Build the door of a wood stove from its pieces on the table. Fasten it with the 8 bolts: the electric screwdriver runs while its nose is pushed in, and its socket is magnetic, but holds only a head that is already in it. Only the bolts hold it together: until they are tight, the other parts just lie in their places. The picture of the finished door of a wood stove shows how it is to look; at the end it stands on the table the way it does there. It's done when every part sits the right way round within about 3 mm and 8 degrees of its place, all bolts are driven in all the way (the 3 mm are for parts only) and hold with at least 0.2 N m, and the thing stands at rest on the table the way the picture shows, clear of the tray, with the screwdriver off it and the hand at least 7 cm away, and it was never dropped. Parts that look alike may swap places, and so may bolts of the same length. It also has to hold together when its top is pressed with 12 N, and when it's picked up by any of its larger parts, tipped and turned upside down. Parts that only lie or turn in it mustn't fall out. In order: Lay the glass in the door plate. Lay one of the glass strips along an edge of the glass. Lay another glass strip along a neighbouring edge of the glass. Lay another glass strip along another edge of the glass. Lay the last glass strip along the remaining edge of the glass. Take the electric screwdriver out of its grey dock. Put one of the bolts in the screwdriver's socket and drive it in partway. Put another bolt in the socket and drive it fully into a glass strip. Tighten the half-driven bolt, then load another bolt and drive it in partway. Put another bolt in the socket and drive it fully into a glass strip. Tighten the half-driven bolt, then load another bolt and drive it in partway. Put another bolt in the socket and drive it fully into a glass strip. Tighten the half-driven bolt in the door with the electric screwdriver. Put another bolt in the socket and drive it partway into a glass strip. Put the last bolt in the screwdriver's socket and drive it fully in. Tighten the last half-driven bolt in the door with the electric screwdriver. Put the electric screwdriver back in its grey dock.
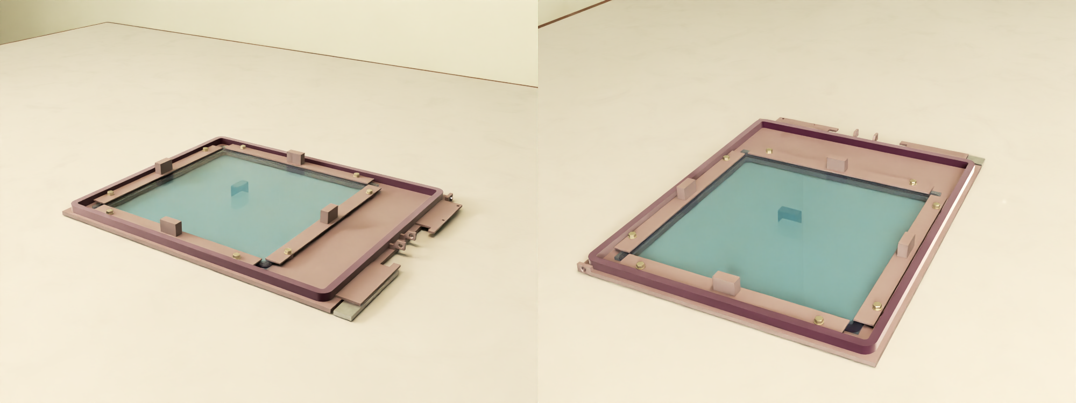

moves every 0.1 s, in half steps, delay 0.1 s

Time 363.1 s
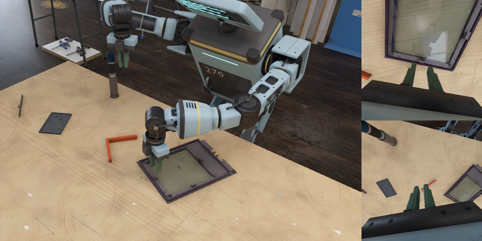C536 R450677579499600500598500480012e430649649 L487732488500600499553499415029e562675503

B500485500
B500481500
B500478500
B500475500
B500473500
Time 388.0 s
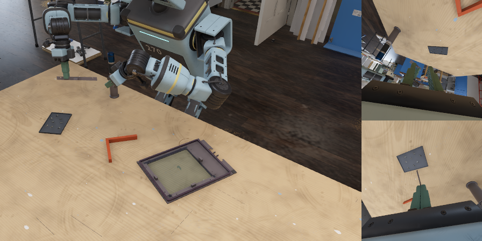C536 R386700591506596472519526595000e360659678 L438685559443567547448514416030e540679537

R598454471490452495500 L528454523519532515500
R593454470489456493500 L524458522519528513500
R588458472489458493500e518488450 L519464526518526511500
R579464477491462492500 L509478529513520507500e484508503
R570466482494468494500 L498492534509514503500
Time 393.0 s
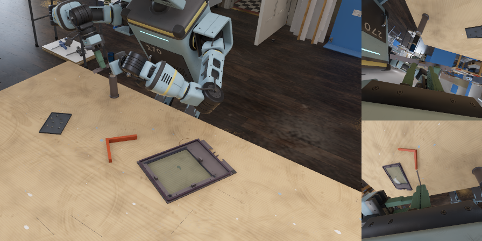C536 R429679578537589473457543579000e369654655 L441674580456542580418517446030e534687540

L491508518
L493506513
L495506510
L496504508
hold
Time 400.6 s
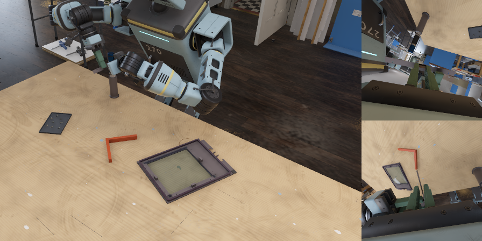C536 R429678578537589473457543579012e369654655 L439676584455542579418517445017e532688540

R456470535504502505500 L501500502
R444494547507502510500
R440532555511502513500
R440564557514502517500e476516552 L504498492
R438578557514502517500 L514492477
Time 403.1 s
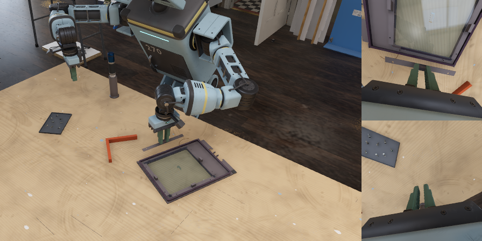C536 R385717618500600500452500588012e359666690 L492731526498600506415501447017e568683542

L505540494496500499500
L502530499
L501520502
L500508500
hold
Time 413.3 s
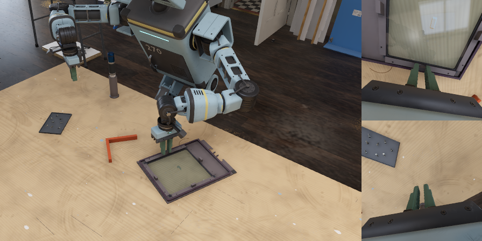C536 R385717618500600500452500588012e359666690 L495742523500600500415500448017e570685543

L501504502
L501504502
hold
L499502498
L499502498
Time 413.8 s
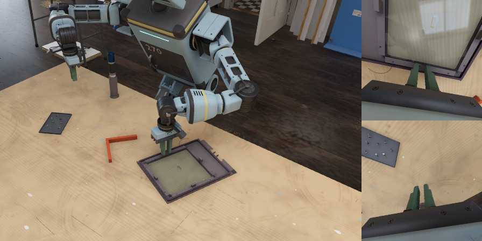C536 R385717618500600500452500588012e359666690 L495743523500600500415500448017e570685543

hold
hold
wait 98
L500502500500500500515
L500502500500500500512
hold
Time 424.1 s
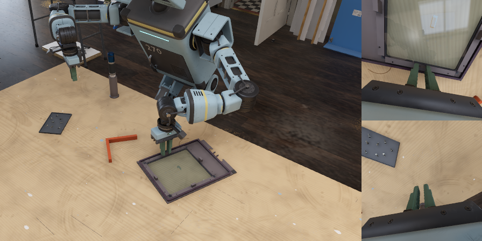C536 R385717618500600500452500588012e359666690 L495744523499600500415499448024e570686543

hold
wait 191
L500492500
L498474501
L495452506500500500535
L488436521503502501500
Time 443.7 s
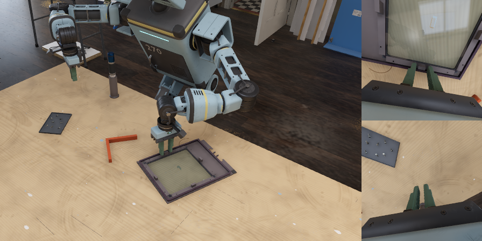C536 R385717618500600500452500588012e359666690 L495741523499600500415499448029e570685543

L475428539505506503500
L459438561507508502500
L449452577509508503500e460490487
L446458582510508505500
L446458580510510505500
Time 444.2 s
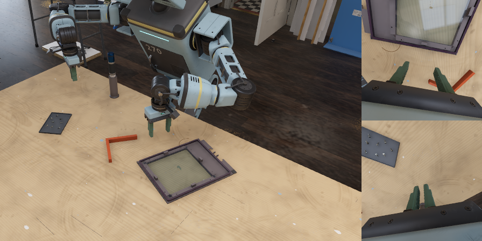C536 R385717618500600500452500588012e359666690 L486725535497600505412500452064e564681540

L446460580509510503500
L444460581509510503500
L444458581510510505500
L444458583510510505500
L447458584509508503500e427488496
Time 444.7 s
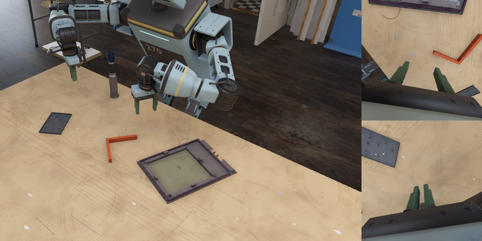C536 R385717618500600500452500588012e359666690 L471714557494599513408500460064e548681538

L446458582511508503500
L446458582511510503500
L446456580509510503500
L446456580509510503500
L446458582512510505500
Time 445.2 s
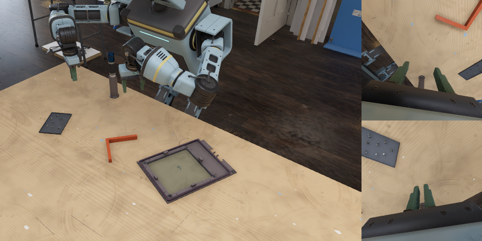C536 R385717618500600500452500588012e359666690 L457702579493597522405500468064e527678539

L446460582512508505500e423480522
L446462582509508503500
L446460582509510503500
L446458582511510503500
L448458581511508503500
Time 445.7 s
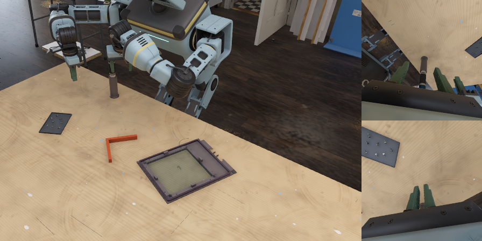C536 R385717618500600500452500588012e359666690 L442691601492594532403500477064e505672546

L450460581509508503500
L455466571509508501500
L462478560507506502500
L471496547505504503500
L482512535
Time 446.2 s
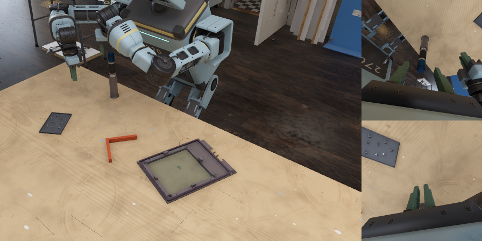C536 R385717618500600500452500588012e359666690 L430682621494591540401501484064e487667557

L492520521503502501500
L497518509e501506502
hold
L500502500
hold
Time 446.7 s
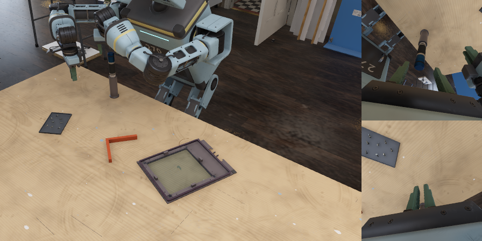C536 R385716618500600500452500588012e359665690 L427685627494591542401500486064e485668560

hold
hold
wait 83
L501512504
L502530512
L500546519
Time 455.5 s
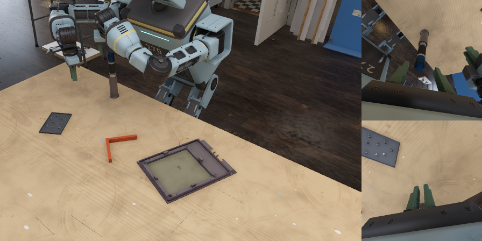C536 R385717618500600500452500588012e359666690 L427687627494590542401500485064e485669560

L501552523
L500550521
L502540518
L500530515
L499524511
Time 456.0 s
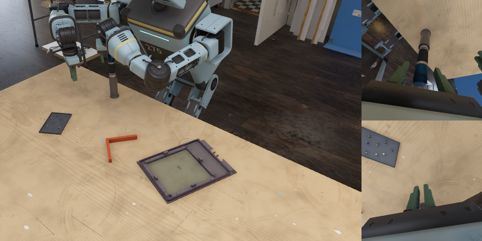C536 R385717618500600500452500588012e359666690 L427699633494591542401500486064e485677561

L499518509
L500514506
L499510504
hold
hold
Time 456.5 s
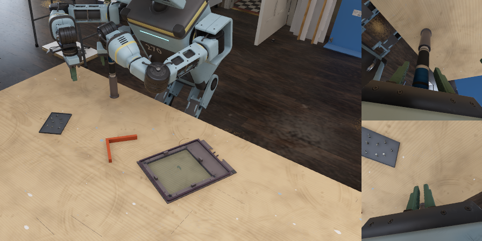C536 R385717618500600500452500588012e359666690 L427703634494590542401500486064e484679562

L499500498500500500460
L499500498500500500460
L500500500500500500460
L500500500500500500460
L500500500500500500468
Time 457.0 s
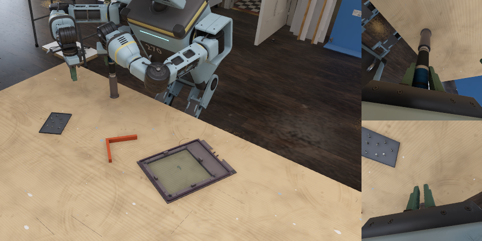C536 R385717618500600500452500588012e359666690 L427703634494590542401500486030e484680562

hold
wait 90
R499500498500502500503 L500496500
R497502490500514500500 L500478500
R491506480500528500494 L500452500
R488510468500542500500 L502422499e488450502
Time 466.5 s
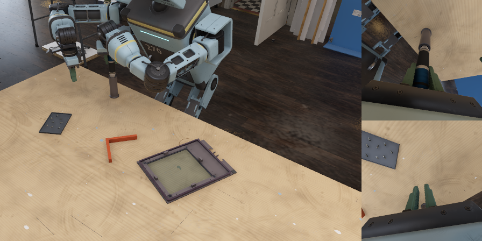C536 R385717616500600500459500591015e359666689 L427700634494591542401500485030e484679562

R487514458498556501500e504502465 L502402499
R484516450498570501500 L501394502
R481518445500578500500 L499396498500496500500
R480522443500582500500 L504412473504478499500
R479520442500582500500e511506450 L508436447510458497500
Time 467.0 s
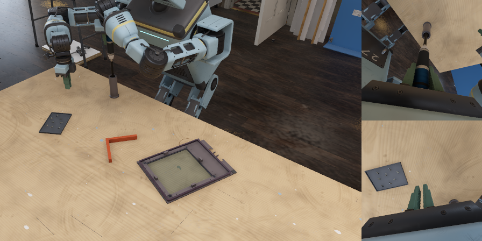C536 R380721604501600500518500598008e360667680 L427675634493591542402500482030e481663564

R481520441500582500500 L514472420516438497500
R481518441501582502500 L516502405518426498500
R482518443501582502500 L516516398519422500500e600532426
R481516441498582501500 L515516396518422503500
R481520441498582501500e522506449 L514514399516424505500
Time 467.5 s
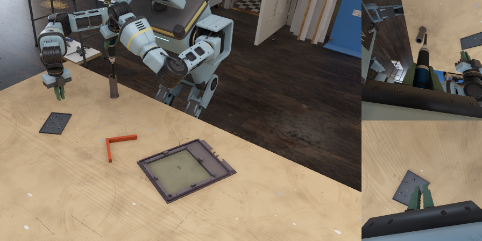C536 R375726588500600500581499558008e364670666 L431671610466584542431508428030e499665549

R480522443500582500500 L513514403515426508500
R480520443500582500500 L513512410513432508500
R482518443499582503500 L512510419511440509500
R482518445499578503500 L509512430509450508500
R482518449498572501500 L508514441506458506500
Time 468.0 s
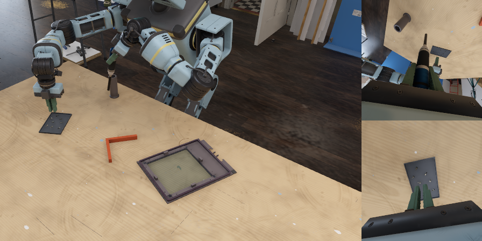C536 R370731574501600500600499493008e371673651 L434675588440577524481515403030e523672539

R484518457500562500500 L504522459504468505500
R487520464500550500500 L500528475501478504500
R490528474499536503500 L497526490501488502500
R493534485499524503500e521508479 L496518499
R498530492 L495510504
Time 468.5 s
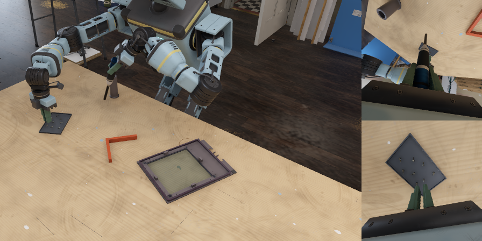C536 R367738563500600500581500441008e381676639 L435681578433573509507518402030e531676538

R499522498
R500514500500500500500 L500500500501500502500
hold
L502498499
hold
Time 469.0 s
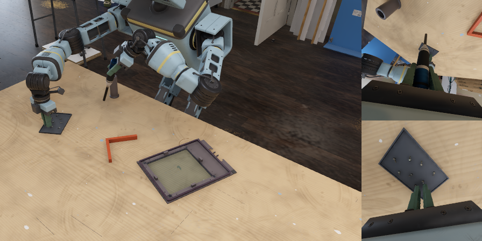C536 R366742562500600500579500439008e383678637 L434683578432573509506518402030e531677538

hold
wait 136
R502504499
R502508499500502500500
R504512499500504500500
R506512498500506500500
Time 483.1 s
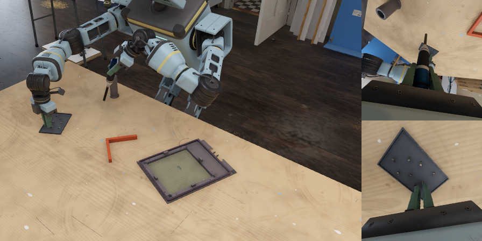C536 R366743562500600500579500438008e384678637 L435683578432573509506518402030e531677538

R506510498500508500500
R504508499500506500500
R502508499500504500500
R502506499
R502504499
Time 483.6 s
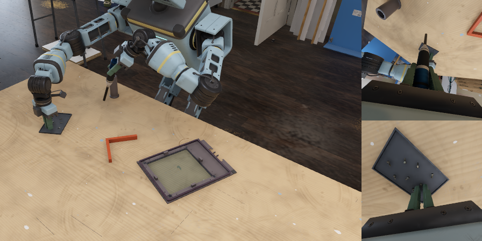C536 R367746562500600500576500434008e385679636 L435682578432573509506518402030e531677538

hold
R500502500
hold
R500502500500500500492
hold
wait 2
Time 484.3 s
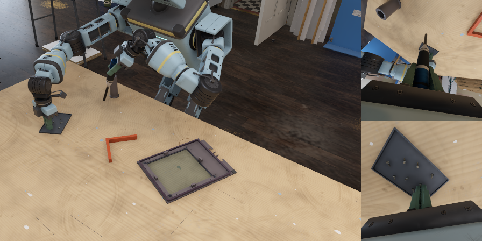C536 R367746562500600500575500434002e385680636 L435682578432573509506518402030e531677538

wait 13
R500488500 L500496500
R502466499 L502494499
R512450511501512497500 L504490499
R529450531505532494500 L506488498
R545460551506552492500e451484551 L504486499
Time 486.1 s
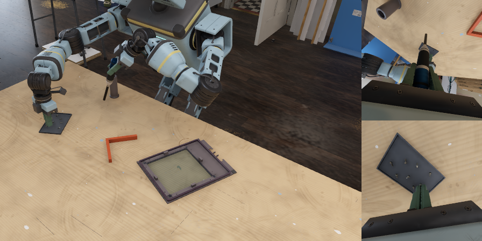C536 R369740562500600500573500432002e382677638 L435682578432573509506518402030e531677538

R560474563507566489500 L504486499
R571482572508576485500 L503488497
R576482574507580481500 L503490497
R578484574504580480500e460510578 L500496500
R581486569499580477500 L499504503
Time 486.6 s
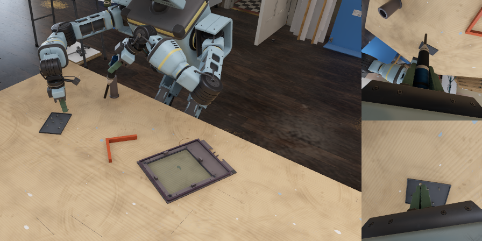C536 R385732579512599501521499402002e370677655 L436679577432573509506518402030e531675538

R585490557496574468500 L497508503
R589492541490564457500 L496508501
R584496520486546450500e486534569 L496508501
R575498497481526445500 L498506501
R564500484477512447500 L501506502
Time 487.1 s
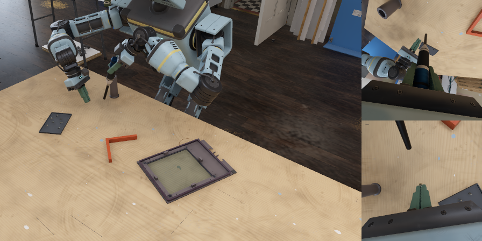C536 R407730592539590482460498408002e363683675 L435680578432573509506518402030e531677538

R552500477479506452500 L500504500
R540502479482502462500 L498504501
R530500482484500469500 L498502501
R522500489489500478500 L499502503
R515500493491500486500
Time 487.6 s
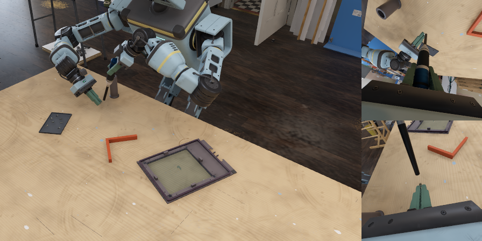C536 R419730588567566466455500411002e365695681 L435682578432573509506518402030e531677538

R507500496 L500500500
L500500500
hold
hold
hold
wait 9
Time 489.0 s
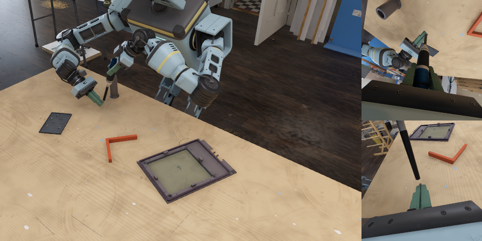C536 R422730586572558463455499411002e366698682 L434682578432573509506518402030e531678538

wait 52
L500500500
L498504501
L496508501
L494508502
R500498500 L494506502e500498500
L496506501
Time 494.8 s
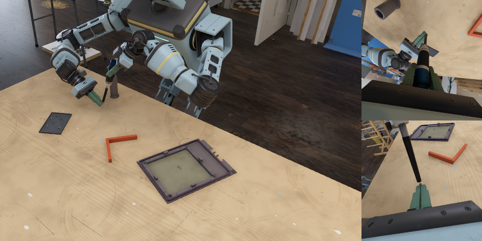C536 R422730586572558463455499411002e366698682 L434684578432573509506518402030e530679538

L498504501
L500504500
L500502500
L500502500
hold
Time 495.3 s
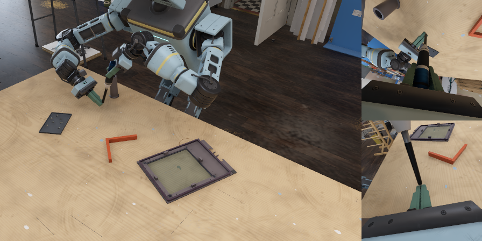C536 R422729586572558463455499411002e366697682 L433685578432573509506518402030e530679538

L500502500
L500502500502496499500
L499500498505484496500
L501500497509472495500
L501500497511464494500
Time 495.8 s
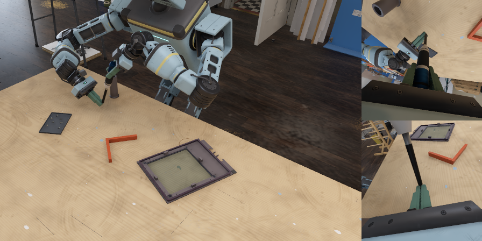C536 R422729586572558463455499411002e366697682 L433686578432573507511520403030e530679538

L501500497511464494500
L501500496512464492500
L503500495513464494500
L503500497511464494500
L503500497511464494500
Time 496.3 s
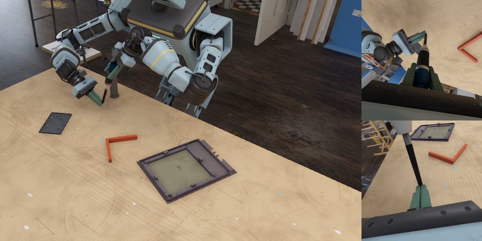C536 R422729586572558463455499411002e366697682 L433686577437577492547529417030e524677539

L503500497512464492500
L503500497512464492500e477486505
L503500497510464493500
L504500499510466493500
L504502499513466494500e478482505
